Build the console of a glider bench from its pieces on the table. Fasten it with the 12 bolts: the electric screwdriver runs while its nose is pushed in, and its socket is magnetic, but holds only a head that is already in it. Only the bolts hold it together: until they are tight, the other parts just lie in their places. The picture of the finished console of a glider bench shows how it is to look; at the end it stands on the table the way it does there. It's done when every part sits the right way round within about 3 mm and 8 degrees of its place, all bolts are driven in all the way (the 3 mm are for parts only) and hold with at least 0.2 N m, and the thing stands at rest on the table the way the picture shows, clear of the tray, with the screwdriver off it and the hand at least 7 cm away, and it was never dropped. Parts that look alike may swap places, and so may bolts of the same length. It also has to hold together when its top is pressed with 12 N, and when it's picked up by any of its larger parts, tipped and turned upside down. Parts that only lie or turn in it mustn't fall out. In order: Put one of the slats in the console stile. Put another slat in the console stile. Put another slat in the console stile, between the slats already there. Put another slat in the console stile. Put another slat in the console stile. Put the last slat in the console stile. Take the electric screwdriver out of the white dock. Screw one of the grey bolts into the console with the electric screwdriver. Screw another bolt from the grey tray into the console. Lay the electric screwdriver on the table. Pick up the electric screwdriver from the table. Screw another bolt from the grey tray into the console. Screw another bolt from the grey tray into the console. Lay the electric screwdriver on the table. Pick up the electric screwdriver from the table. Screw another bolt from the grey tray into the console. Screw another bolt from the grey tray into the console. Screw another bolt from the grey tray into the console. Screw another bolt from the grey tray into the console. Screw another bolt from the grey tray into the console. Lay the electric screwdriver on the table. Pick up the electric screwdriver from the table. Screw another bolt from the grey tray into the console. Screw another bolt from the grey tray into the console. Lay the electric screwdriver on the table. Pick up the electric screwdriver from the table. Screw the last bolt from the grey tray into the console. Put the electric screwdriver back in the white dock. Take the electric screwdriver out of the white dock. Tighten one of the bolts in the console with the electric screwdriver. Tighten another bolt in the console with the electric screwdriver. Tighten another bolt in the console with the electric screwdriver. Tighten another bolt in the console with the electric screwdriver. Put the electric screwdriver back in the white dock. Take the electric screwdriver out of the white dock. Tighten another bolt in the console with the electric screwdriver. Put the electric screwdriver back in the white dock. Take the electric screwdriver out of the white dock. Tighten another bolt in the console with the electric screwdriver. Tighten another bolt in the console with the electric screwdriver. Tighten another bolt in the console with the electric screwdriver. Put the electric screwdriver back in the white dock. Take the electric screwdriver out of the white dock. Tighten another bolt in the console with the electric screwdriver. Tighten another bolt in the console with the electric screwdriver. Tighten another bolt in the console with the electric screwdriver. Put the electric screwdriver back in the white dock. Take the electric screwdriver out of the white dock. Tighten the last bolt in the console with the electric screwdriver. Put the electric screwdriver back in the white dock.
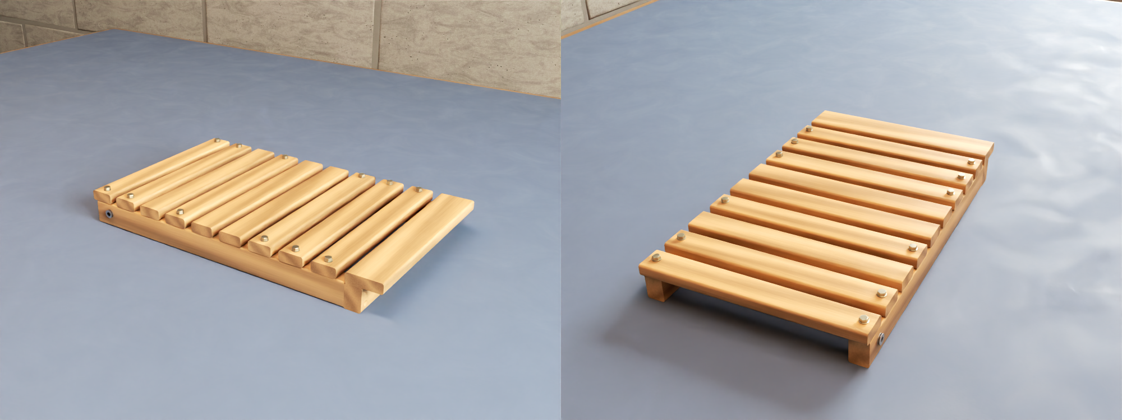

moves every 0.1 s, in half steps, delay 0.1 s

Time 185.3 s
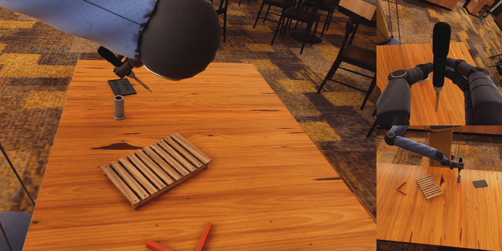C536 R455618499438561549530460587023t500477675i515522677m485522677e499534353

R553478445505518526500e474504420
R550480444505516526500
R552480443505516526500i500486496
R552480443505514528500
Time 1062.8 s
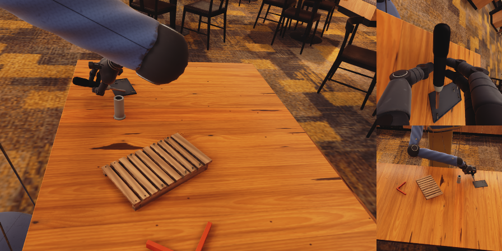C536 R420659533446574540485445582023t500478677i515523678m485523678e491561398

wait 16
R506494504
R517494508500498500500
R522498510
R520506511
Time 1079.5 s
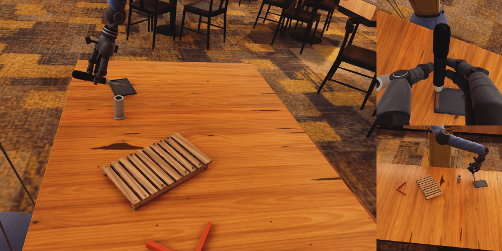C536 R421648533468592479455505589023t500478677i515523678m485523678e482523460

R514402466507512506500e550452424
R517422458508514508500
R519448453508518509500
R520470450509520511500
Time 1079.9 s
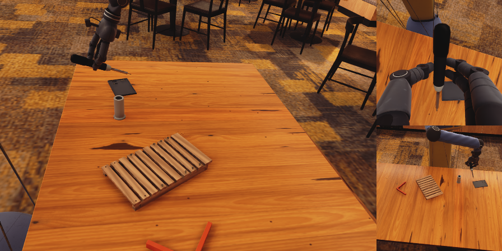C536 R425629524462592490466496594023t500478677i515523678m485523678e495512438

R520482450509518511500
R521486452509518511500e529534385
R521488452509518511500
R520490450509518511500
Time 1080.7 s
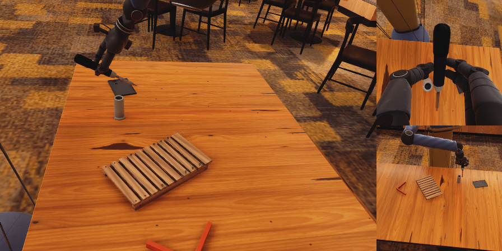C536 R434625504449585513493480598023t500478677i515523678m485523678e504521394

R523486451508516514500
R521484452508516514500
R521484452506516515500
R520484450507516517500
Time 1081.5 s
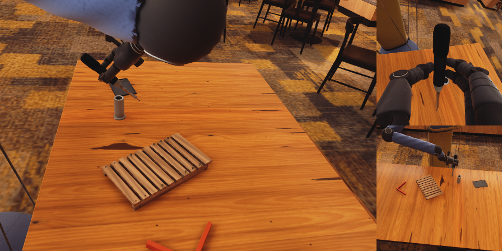C536 R444619482437569536523472593023t500478677i515523678m485523678e499526348

R521484452506514519500
R521484452506514519500
R521484452506512519500e471498427
R519486453506512519500
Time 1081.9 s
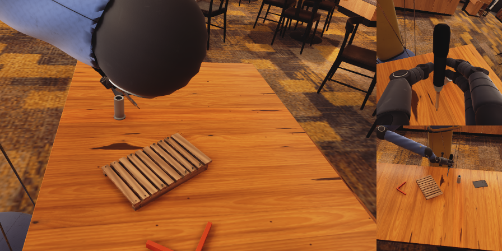C536 R450615470432557547538472588023t500478677i515523678m485523678e491527326

R521486452506512519500
R521484452504512520500
R521488452504512520500
R521488452504510520500
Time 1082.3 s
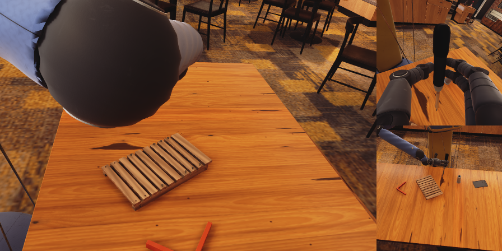C536 R454612461430546554548475584023t500478677i515523678m485523678e485527316

R520490450505510522500e473496457
R521492452505510522500
R519498453504508520500
R519502453504508520500
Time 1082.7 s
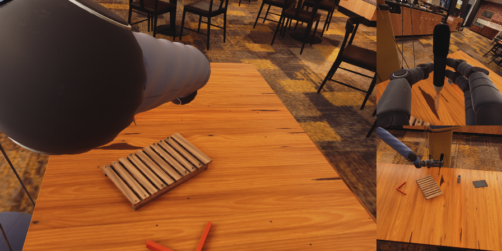C536 R460611450428533561558480579023t500478677i515523678m485523678e479526305

R519506453505508522500
R519512453505506522500
R519518453505506522500
R519520453505506522500
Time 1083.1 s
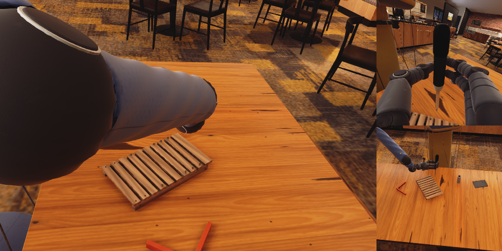C536 R465613439427519566565488575023t500478677i515523678m485523678e474528299

R519522453505506522500
R519528453505504522500
R517534454503504523500
R513534469503504516500
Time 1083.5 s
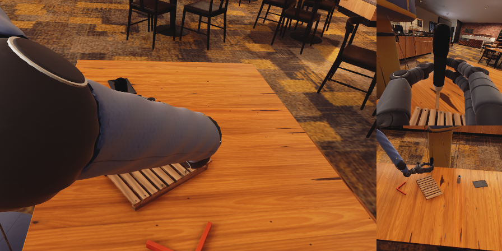C536 R470620427428503569569498572023t500478677i515523678m485523678e471534297

R503532486501502508500e510518518
R497520499
hold
R496498502
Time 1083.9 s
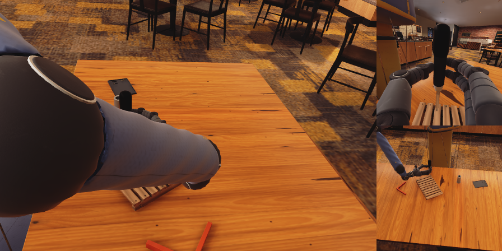C536 R471625425429499570570500571023t500478676i515523678m485523678e471537299

hold
hold
hold
hold
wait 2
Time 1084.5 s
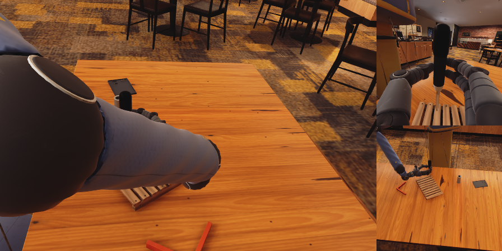C536 R471625425429500570570500571023t500478676i515523678m485523678e471537299

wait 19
R492496501
R478498500502500499500
R466502501
R456504504
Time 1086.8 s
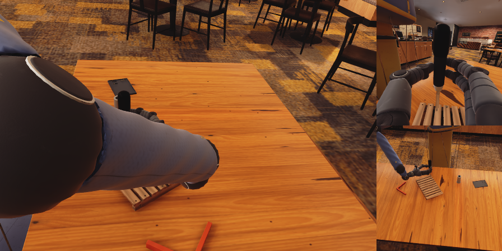C536 R469625425429499570570500571023t500478676i515523678m485523678e471537298

R458504503
R472508501
R483508501
hold
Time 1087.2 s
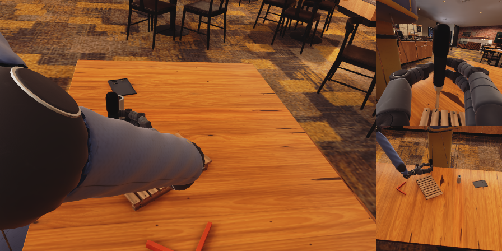C536 R462627426429499570570499571023t500478676i515523678m485523678e469538297

R496498502
hold
hold
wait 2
R498500501
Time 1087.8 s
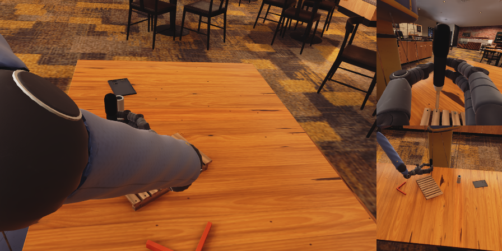C536 R461628426429499570570499571023t500478676i515523678m485523678e469539297

R498504501
R497504499
R497502499
R496500502
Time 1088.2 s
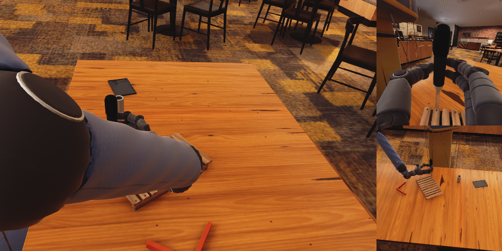C536 R461629425429499570570499571023t500478676i515523678m485523678e469539297

hold
hold
hold
hold
hold
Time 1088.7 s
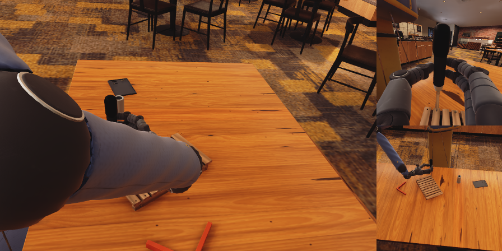C536 R461630426429499570570499571023t500478676i515523678m485523678e469539298

R501498502
R504498505
R504496505
hold
R495496498
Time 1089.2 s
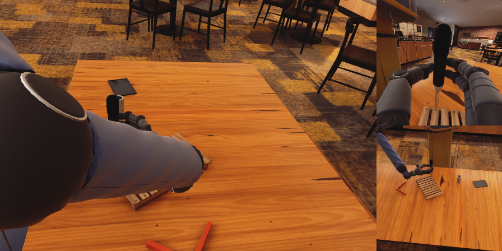C536 R462629426429499570570500571023t500478676i515523678m485523678e469540298

R485496491
R485496489
R489496494
R497498503
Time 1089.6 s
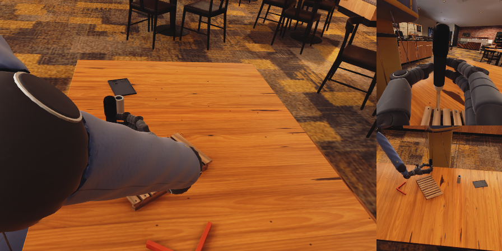C536 R461629424429499570570499571023t500478676i515523678m485523678e468539296

R508496514
R511496515
hold
R495498498
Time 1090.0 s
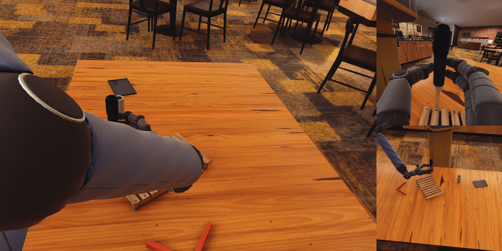C536 R462630426429499570570500571023t500478676i515523678m485523678e469540298

R485498489
R483496490500500500500
hold
R498498505
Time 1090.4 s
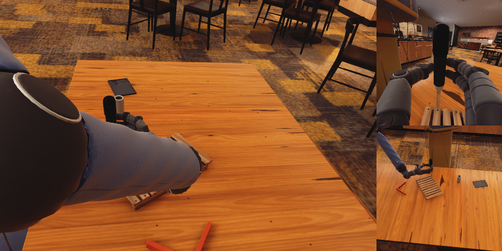C536 R460629425429499570570499571023t500478676i515523678m485523678e468539297

R507496512
R510496513
hold
R497496499
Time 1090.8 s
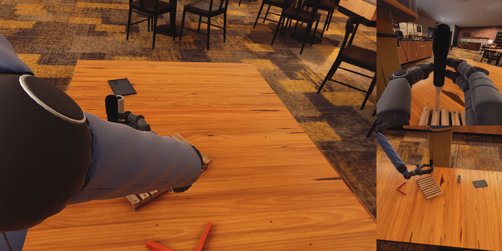C536 R462630427429499570570500571023t500478676i515523678m485523678e469540298

R493496494
R492498492
hold
R496496502
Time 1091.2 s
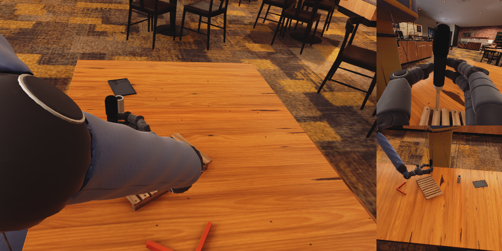C536 R461630425429499570570500571023t500478676i515523678m485523678e469540297

hold
hold
Re459576491
hold
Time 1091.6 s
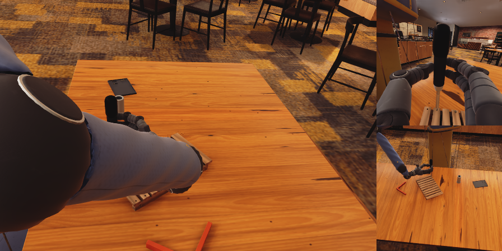C536 R461630426429499570570500571023t500478676i515523678m485523678e469540298

R496500495
R498502494
R496506500
R496506502
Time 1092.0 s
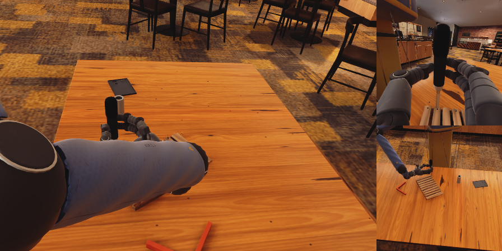C536 R461631425429499570570500571023t500478676i515523678m485523678e463550296

R496502502
hold
hold
hold
hold
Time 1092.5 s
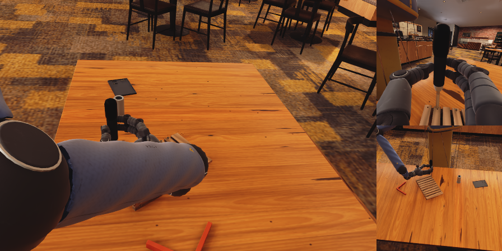C536 R461632425429499570570500571023t500478676i515523678m485523678e463550297

hold
R501498502
R504498505
R504496505
hold
